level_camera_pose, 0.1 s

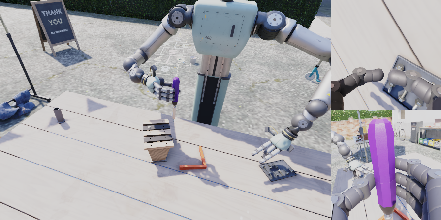R 52 466 731, 78 1 -63, -63 0 -78, 21, tips 0 -21 145, 23 18 146, 0 18 146, -23 18 146. L 502 747 599, -47 87 -16, 75 49 45, 5, tips 0 12 129, 23 -102 130, 0 -10 131, -23 -103 129. Base. Camera 807, 2 61 79, 100 -3 0
R513617433578501437437500422021t500500500i500500500m500500500r500500500 L626687400453587484575549545005t500500500i500500500m500500500r500500500 B500500500

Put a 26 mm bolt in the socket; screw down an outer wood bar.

R500618438578501437437500422006t500531484i500484494m500483494r500482492 L634690398470595493592531523005
